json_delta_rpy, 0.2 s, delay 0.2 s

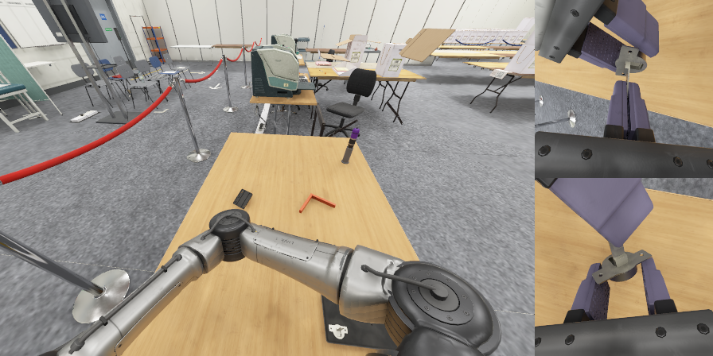R 445 129 971, 20 34 -92, 70 -71 -11, 37. L 494 163 987, -25 -76 -60, -18 65 -74, 0. Base. Head -60 41. Camera 201 -73 1444, 37 -65 -66, -87 -49 0

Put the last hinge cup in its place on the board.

{"right": {"position": {"x": -0.3, "y": -0.7, "z": 1.9}, "grip": 0.45}}
